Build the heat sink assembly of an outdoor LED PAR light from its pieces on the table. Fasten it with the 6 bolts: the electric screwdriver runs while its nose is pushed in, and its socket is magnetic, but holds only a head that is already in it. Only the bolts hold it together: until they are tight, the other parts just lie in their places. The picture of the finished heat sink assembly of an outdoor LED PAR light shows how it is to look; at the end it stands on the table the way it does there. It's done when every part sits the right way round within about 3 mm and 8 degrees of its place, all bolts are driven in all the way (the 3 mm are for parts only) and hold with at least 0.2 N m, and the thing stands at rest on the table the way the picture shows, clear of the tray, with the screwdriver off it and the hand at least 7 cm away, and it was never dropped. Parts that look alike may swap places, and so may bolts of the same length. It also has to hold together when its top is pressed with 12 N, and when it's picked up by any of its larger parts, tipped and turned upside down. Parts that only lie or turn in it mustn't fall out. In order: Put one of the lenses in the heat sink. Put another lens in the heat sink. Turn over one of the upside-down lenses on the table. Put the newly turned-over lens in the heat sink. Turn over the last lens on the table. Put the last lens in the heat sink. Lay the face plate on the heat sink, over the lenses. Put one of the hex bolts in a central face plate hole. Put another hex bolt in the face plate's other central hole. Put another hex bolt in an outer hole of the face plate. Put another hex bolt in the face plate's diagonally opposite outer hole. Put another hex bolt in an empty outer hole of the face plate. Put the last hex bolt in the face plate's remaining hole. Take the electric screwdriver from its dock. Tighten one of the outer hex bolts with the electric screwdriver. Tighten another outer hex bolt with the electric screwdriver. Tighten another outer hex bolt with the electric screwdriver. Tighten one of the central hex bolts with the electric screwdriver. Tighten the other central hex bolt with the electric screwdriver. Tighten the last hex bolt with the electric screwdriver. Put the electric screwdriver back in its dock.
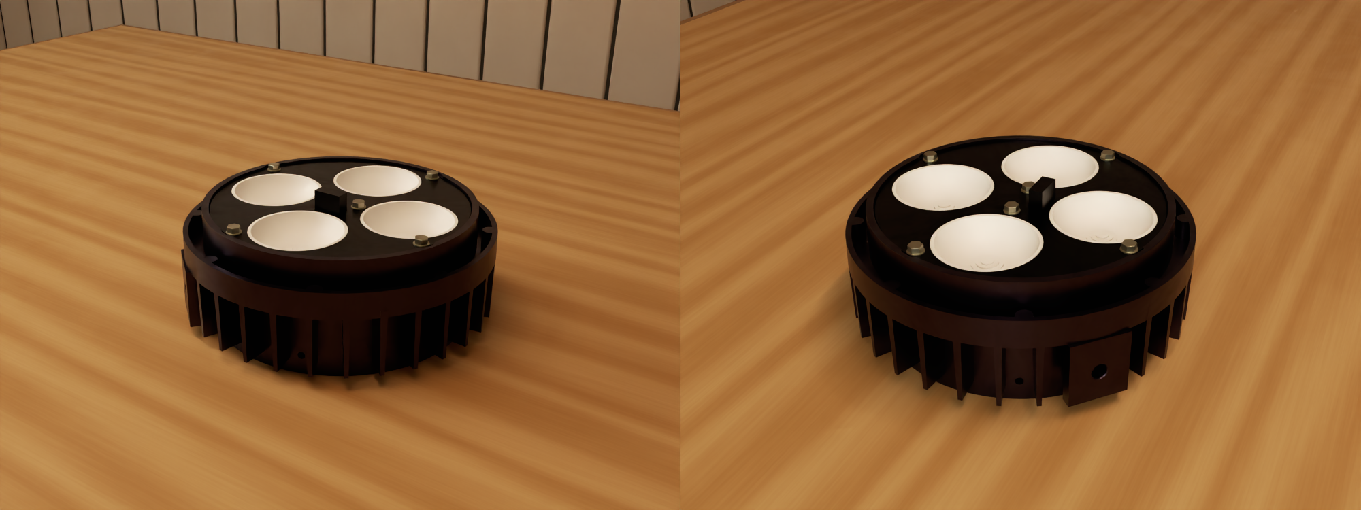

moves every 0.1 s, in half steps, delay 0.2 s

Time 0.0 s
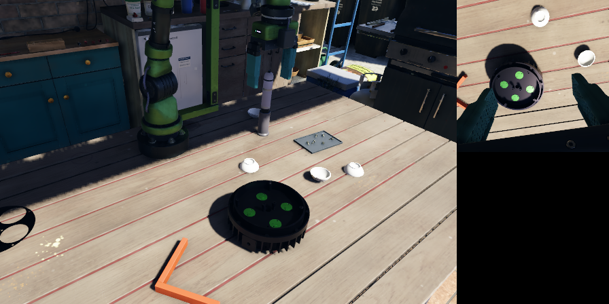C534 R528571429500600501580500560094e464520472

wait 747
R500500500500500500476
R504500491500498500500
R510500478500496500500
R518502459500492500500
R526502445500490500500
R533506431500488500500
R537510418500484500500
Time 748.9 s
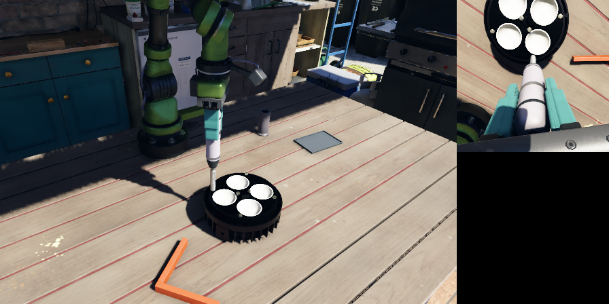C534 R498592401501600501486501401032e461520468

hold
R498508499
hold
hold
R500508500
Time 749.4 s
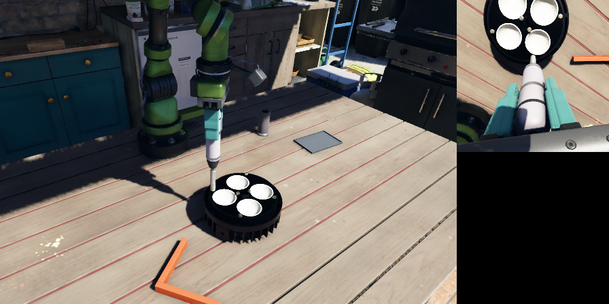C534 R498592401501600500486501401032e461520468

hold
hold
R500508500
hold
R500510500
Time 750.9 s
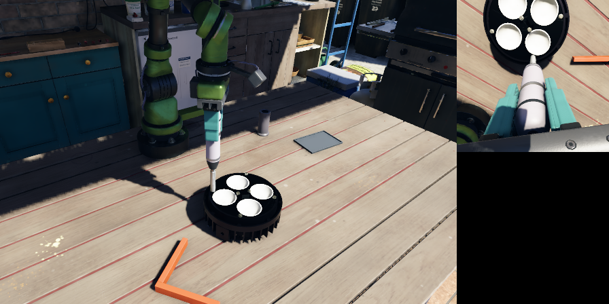C534 R498592401501600500487501401032e461520468

hold
hold
hold
hold
hold
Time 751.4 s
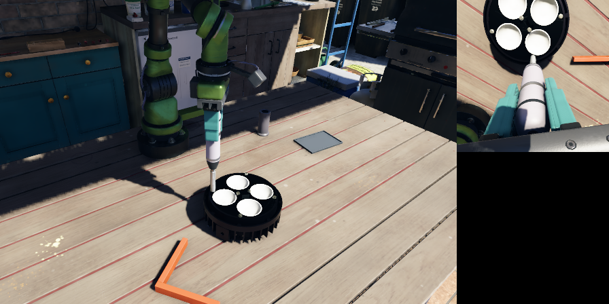C534 R498592401501600500486501401032e461520468

hold
hold
hold
hold
hold
hold
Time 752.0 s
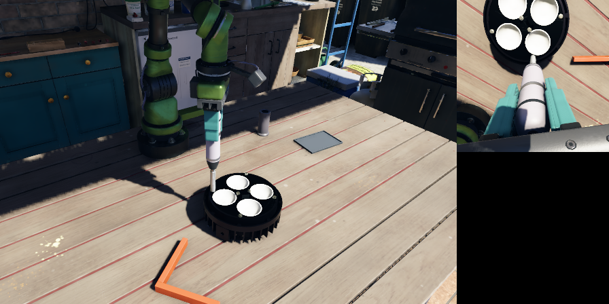C534 R498592401501600500486501401032e461520468

hold
hold
hold
hold
hold
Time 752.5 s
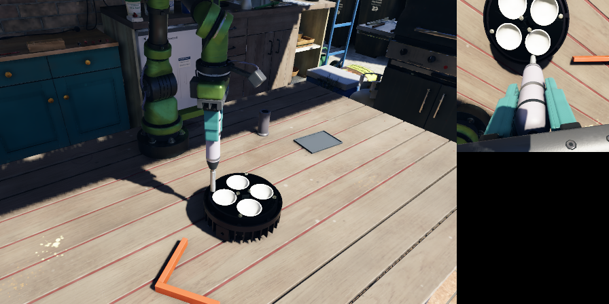C534 R498592401501600500486501401032e461520468

hold
hold
hold
hold
hold
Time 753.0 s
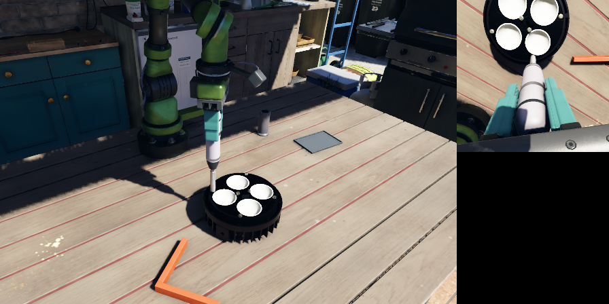C534 R498592401501600500486501401032e461520468

hold
hold
hold
hold
hold
hold
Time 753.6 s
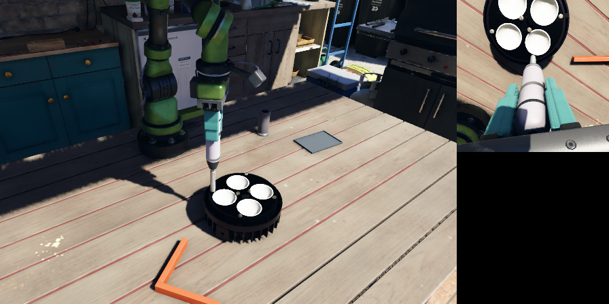C534 R498592401501600500486501401032e461520468

hold
hold
hold
hold
hold
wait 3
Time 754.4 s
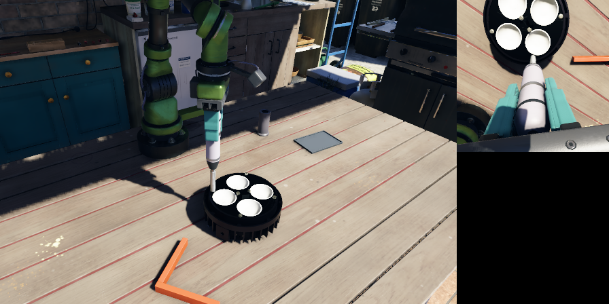C534 R498592401501600500486501401032e461520468

hold
hold
hold
hold
hold
hold
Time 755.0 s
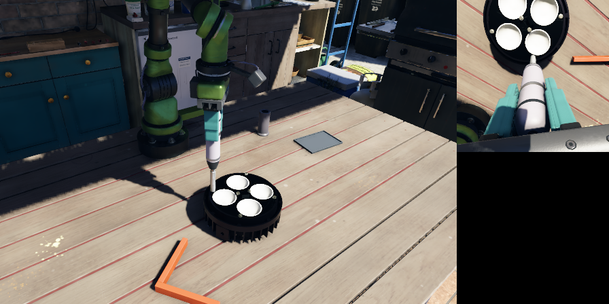C534 R498592401501600500486501401032e461520468

hold
hold
hold
R498498499
R498488499
R504478498
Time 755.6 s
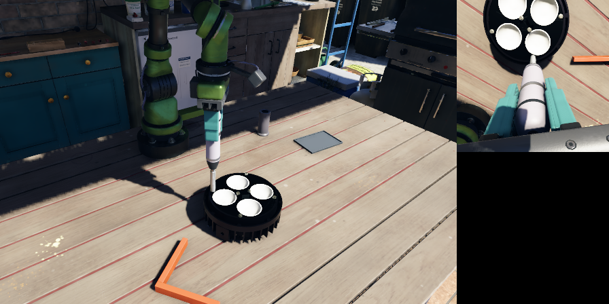C534 R498592401501600501486501401032e461520468

R509464497
R525470495
R540486491
R546496490
R540500491
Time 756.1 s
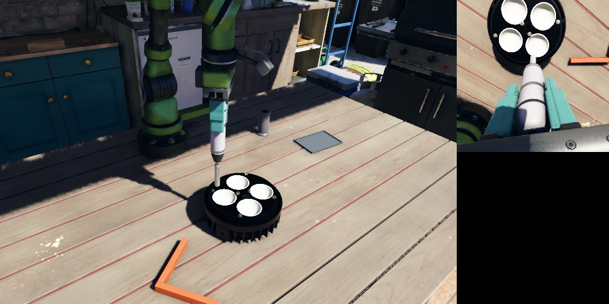C534 R503586399500600500486500401032e463521466

R528502495
R517506497
R507504497
hold
hold
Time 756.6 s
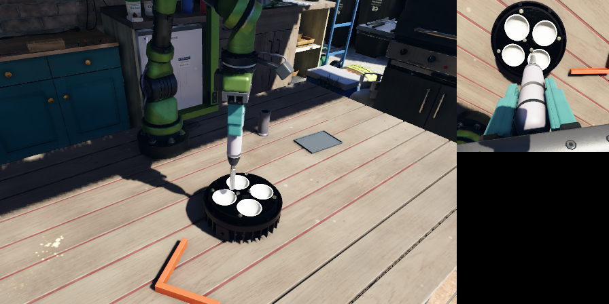C534 R510587398500600500486500401032e467522463

R500498500
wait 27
R503498499
R511500498
R517502497
R516504499
R510504500
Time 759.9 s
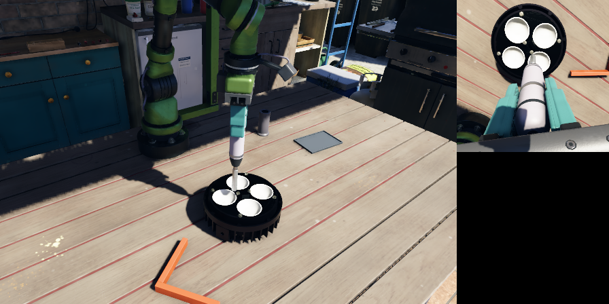C534 R512588397500600500486500401032e468523462

R504504501
R500504500
R500504500
R500502500
R500504500
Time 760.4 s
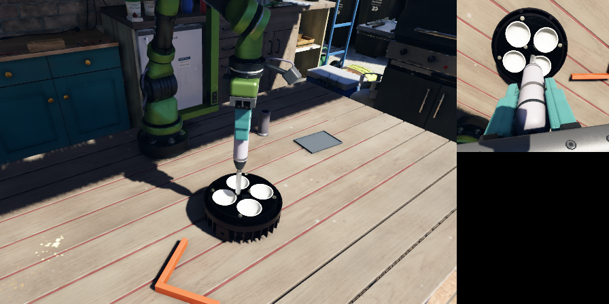C534 R513590397500600500486500401032e469523461

R500504500
R499506502
R499508502
R500510500
R500510500
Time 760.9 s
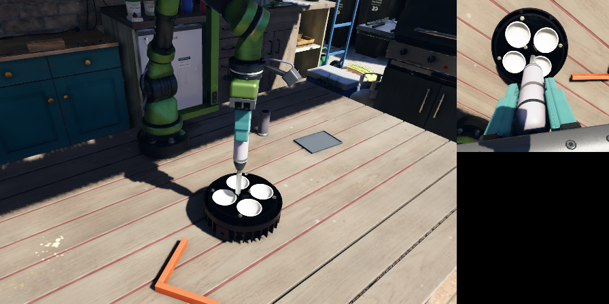C534 R513590398501600500486500401032e469523461

R500510500
R500512500
R498512499
R497514501
hold
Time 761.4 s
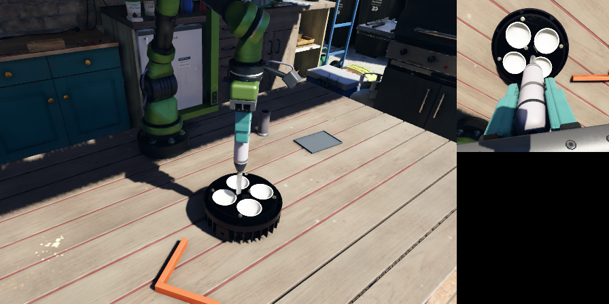C534 R513591398501600500486501401032e469523461

R498508499
hold
R498510499
hold
hold
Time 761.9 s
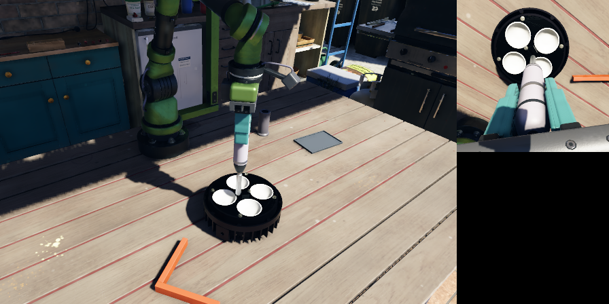C534 R513592398501600500486501401032e469523461

hold
hold
hold
hold
hold
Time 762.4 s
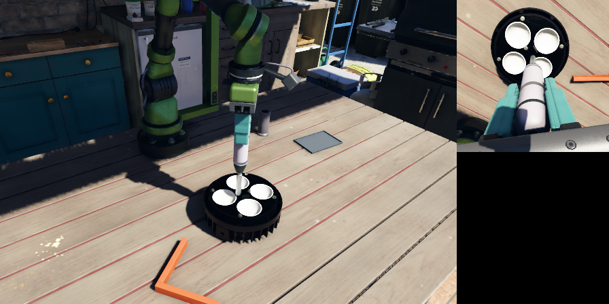C534 R513592398501600500486501401032e469523461

R498510499
hold
hold
hold
hold
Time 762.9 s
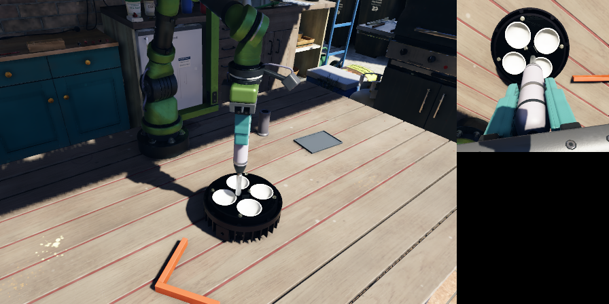C534 R513592398501600501486501401032e469523461

R497508501
hold
R500510500
hold
hold
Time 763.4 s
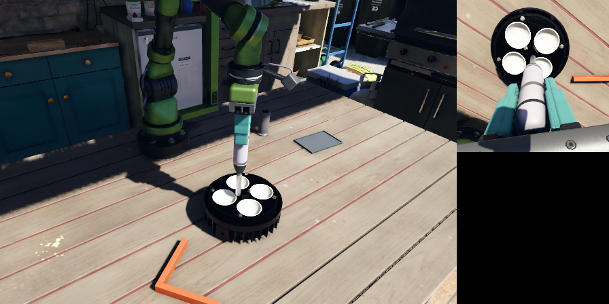C534 R513592398501600500486500401032e469523461

hold
hold
hold
hold
hold
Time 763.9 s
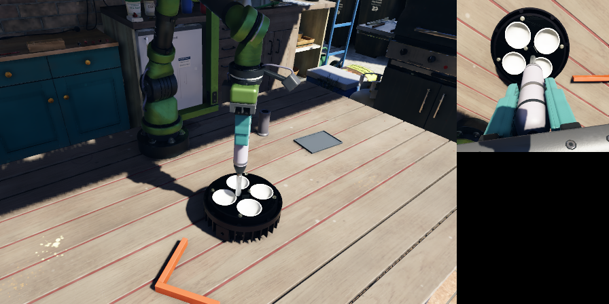C534 R513592398501600500487500401032e469523461

hold
hold
hold
hold
hold
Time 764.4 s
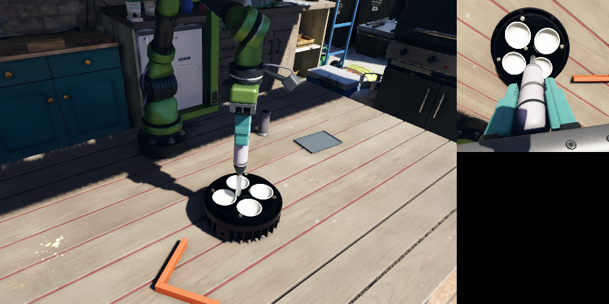C534 R513592398501600500486500401032e469523461

hold
hold
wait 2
R498496499
R497484501
R502476504
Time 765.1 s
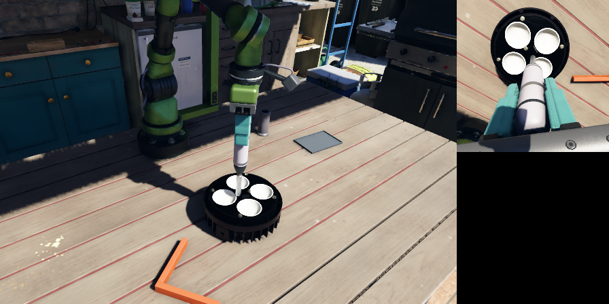C534 R513592398501600500486500401032e469523461

R510466510
R515480510
R512498508
R507504505
R503502502
